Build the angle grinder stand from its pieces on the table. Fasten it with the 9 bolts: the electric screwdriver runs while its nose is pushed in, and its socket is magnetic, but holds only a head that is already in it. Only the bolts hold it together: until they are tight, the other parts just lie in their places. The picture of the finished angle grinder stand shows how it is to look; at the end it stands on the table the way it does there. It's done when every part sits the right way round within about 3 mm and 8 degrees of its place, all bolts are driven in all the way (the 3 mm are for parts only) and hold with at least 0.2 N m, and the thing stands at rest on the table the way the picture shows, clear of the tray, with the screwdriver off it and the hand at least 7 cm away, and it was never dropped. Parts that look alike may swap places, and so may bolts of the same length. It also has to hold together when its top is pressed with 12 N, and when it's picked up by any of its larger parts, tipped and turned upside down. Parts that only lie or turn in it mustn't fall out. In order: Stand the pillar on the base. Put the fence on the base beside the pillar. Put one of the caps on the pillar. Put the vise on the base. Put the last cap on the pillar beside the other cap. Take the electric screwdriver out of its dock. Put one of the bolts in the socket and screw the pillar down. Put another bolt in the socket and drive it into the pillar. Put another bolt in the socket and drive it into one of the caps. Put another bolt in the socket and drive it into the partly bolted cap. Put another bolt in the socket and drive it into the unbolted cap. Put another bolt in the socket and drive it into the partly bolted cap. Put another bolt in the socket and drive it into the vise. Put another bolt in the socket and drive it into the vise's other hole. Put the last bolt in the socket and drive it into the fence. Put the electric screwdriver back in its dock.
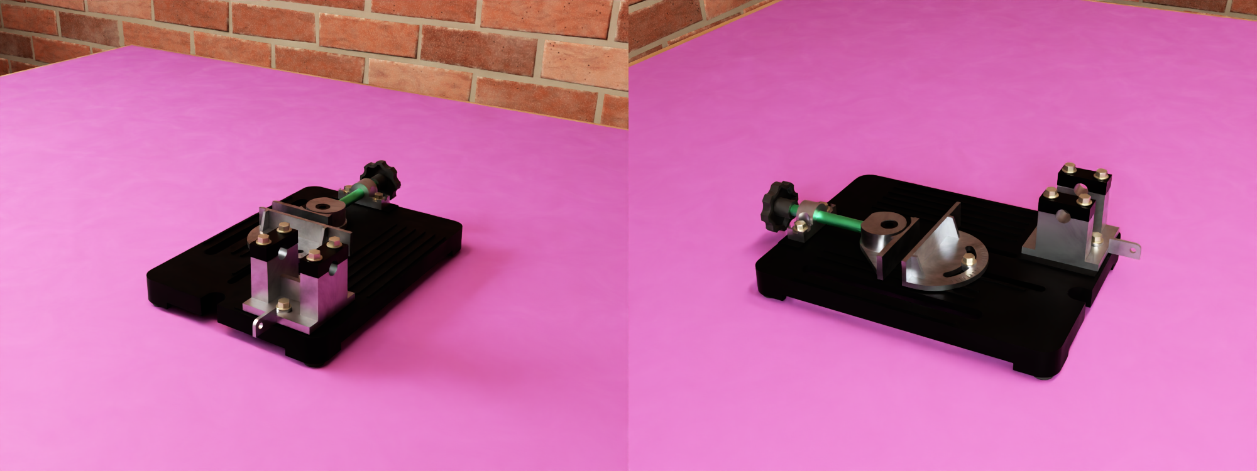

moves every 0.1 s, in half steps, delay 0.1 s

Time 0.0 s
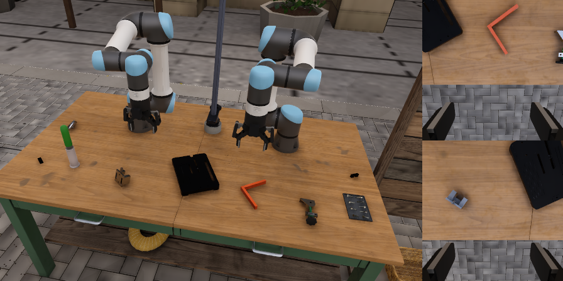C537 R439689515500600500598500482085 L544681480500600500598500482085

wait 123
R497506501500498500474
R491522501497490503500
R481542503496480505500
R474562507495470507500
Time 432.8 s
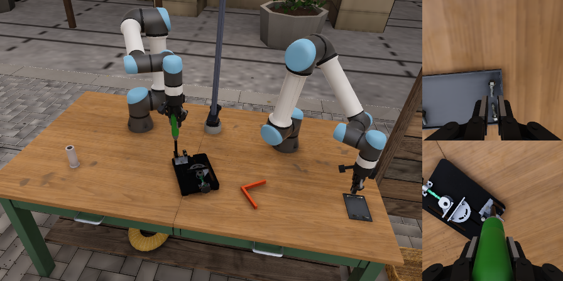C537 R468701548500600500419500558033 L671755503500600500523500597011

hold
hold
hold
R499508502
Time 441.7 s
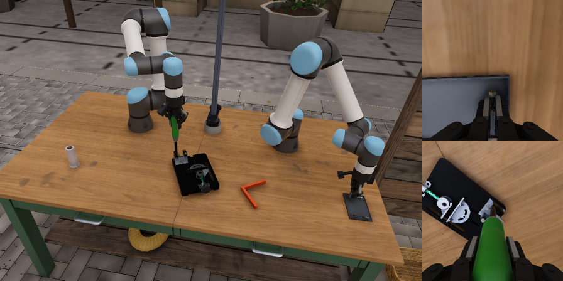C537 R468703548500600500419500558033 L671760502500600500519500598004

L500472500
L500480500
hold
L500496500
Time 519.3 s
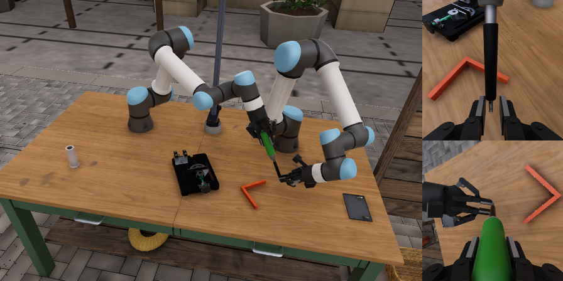C537 R568701518540587471419549533033 L588739503436562546558499581017

R499494502 L503498499
R495490502 L509492495
R491480507 L517484490
R486468509 L525476482497502501500
R472460510503502503500 L543474479485514505500
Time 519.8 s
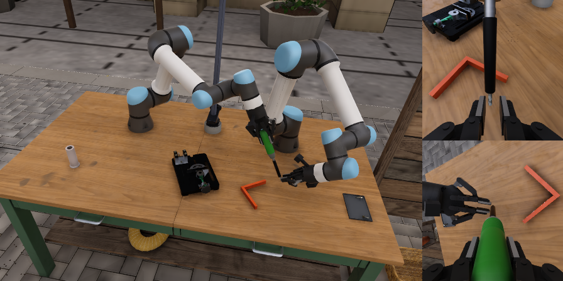C537 R566698519541587471419549533033 L591736501436562546558500581017

R452460507510504508500 L567478479462532508500
R431466500513506512500 L586490485446548511500
R412478493516508515500 L595504493440556510500
R405492485517508517500 L597520500441562508494
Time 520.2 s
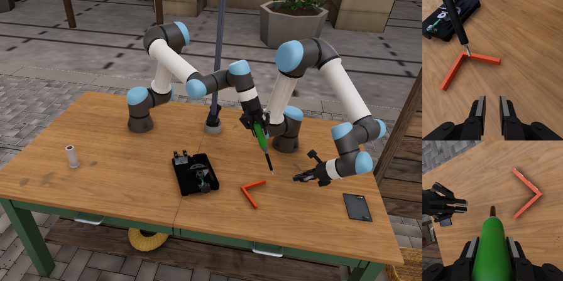C537 R554691520534591475418541539033 L606733497443572541576526559017

R402498480517508517500 L597526505439564506500
R399502477516508519500 L598530507443568503500
R401508478516510519500 L594530508447568498500
R401512478514510519500 L594530508450572495500
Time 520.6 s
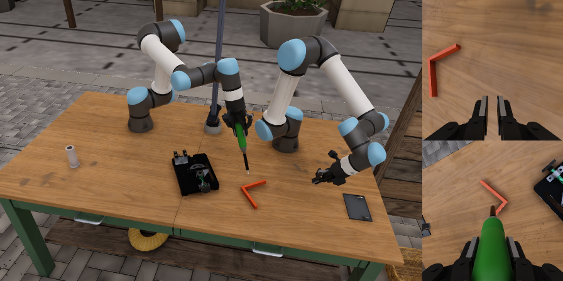C537 R533691516521597485416525548033 L627738498457585531589545502011

R401516478514510519500 L594530508453574494500
R409522479514508519500 L595532506456576491500
R424528480512508518500 L594532508460576488500
R443534486511508515500 L595530510463578485500
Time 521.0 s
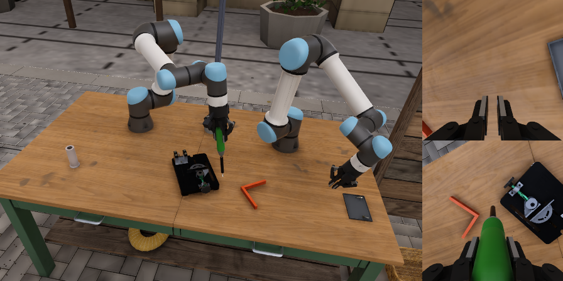C537 R513695512508600495417509555033 L648745499473594519574533441011

R464540492508506512500 L595530510465582484500
R483538495505502509500 L591530509473580483500
R494526500 L588528507477576482500
R500516500 L573522506481564484500
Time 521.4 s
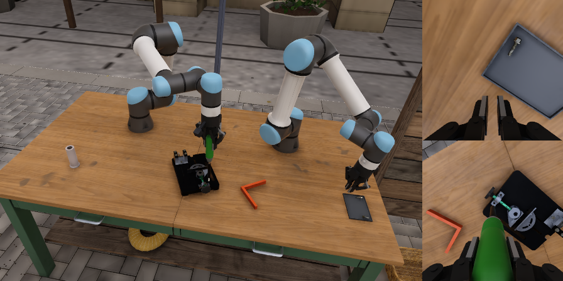C537 R506703510500600500419500558033 L668751501490599507529509405011

R502514501 L556518505486548486500
R500512500 L533512503494530489500
L514506502498514495500
hold
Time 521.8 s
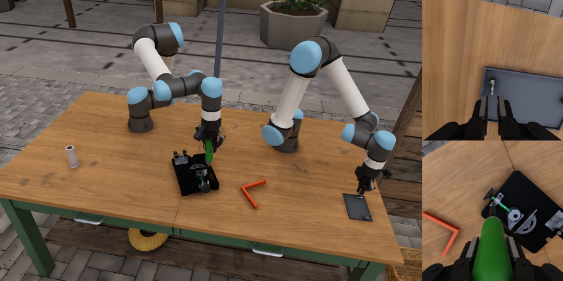C537 R507706510500600500419500558033 L678754502499600500498500400011

hold
hold
hold
hold
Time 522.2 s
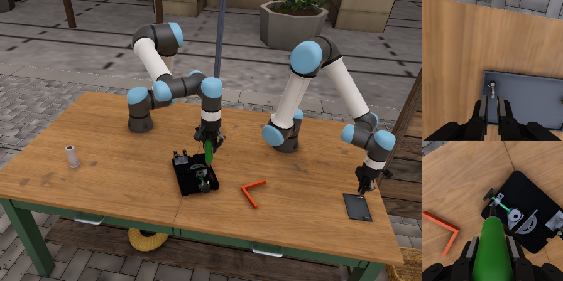C537 R507706510500600500419500558033 L679754502500600500497500400011

hold
hold
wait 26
R498500499
R498504499
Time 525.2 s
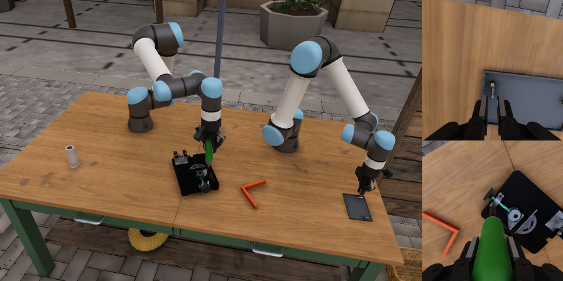C537 R507706510500600500419500558033 L679754502500600500497500400011

R498504499
R498504499
R500504500
R500506500
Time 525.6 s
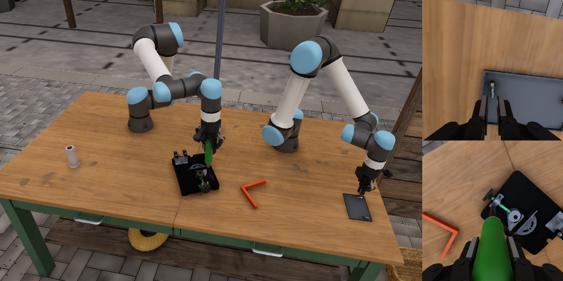C537 R506707510500600500419500558033 L679754502500600500497500400011

R500508500
R500508500
R502506501
R501506503
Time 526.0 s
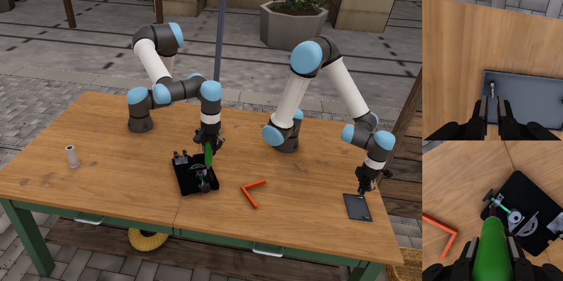C537 R506709510500600500419500558033 L679754502500600500497500400011

R499506502
R500506500
R501504498
R501504498
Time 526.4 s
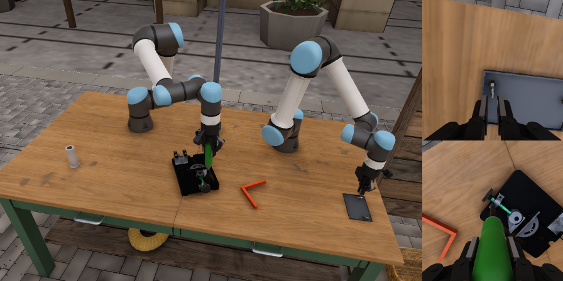C537 R506711510500600500419500558033 L679754502500600500497500400011

R500502500
R500504500
R500498500
hold
